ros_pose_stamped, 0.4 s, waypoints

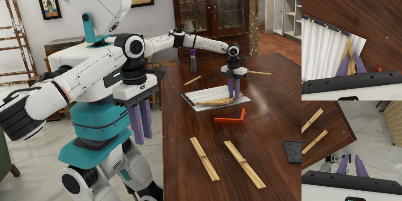R 376 -242 268, 0 0 -100, -16 -99 0, 27. L 386 646 33, 0 0 -100, 94 -33 0, 24. Base. Camera 795 -831 663, -50 78 -37, 86 49 -13
right_pose: {position: {x: 0.3756, y: -0.2423, z: 0.2678}, orientation: {x: -0.997, y: 0.078, z: 0.000, w: 0.001}}
right_gripper: {position: 0.0269}
left_pose: {position: {x: 0.3857, y: 0.6459, z: 0.0331}, orientation: {x: -0.815, y: -0.579, z: 0.001, w: 0.001}}
left_gripper: {position: 0.0241}
base: {forward: 0.0000, left: 0.0000, turn_left: 0.000}

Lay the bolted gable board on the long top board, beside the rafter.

right_pose: {position: {x: 0.3756, y: -0.2424, z: 0.2677}, orientation: {x: -0.997, y: 0.078, z: 0.000, w: 0.001}}
left_pose: {position: {x: 0.3865, y: 0.6350, z: 0.0833}, orientation: {x: -0.818, y: -0.575, z: 0.000, w: 0.001}}
left_gripper: {position: 0.0271}
